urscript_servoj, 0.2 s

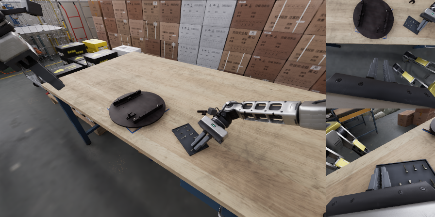R joints 72 58 -104 80 -31 71 -115, 385 -214 22, -29 80 -53, 94 34 0, 7. L joints 110 50 -87 96 -71 87 -10, 476 185 307, 18 -29 -94, -85 -52 0, 16. Torso joints 348. Base. Head -13 40. Camera 123 -19 471, 75 -17 -64, -22 -97 0
servoj([1.2503, 1.0128, -1.8221, 1.3960, -0.5482, 1.2321, -2.0092]) # right
rq_move(239) # right
servoj([1.9261, 0.8737, -1.5198, 1.6700, -1.2357, 1.5229, -0.1688]) # left
rq_move(218) # left
set_torso([0.348])
set_base([0.000, 0.000, 0.0000])
set_head([-0.2255, 0.6982])

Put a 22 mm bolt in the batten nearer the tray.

servoj([1.2516, 0.9830, -1.8205, 1.3570, -0.5571, 1.2764, -2.0289]) # right
rq_move(235) # right
servoj([1.9256, 0.8737, -1.5195, 1.6689, -1.2346, 1.5235, -0.1706]) # left
set_base([0.000, 0.000, 0.0002])
